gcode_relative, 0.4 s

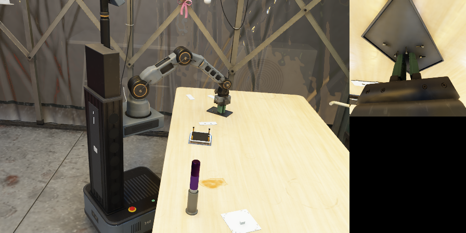R 573 -186 783, 0 1 -100, 99 -14 0, 11. Base. Camera -867 -1565 1613, 56 72 -41, 81 -59 5

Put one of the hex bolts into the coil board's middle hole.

G91 G1 X0.6 Y-0.8 Z-8.2 A0.0 B0.0 C0.6 S11.5
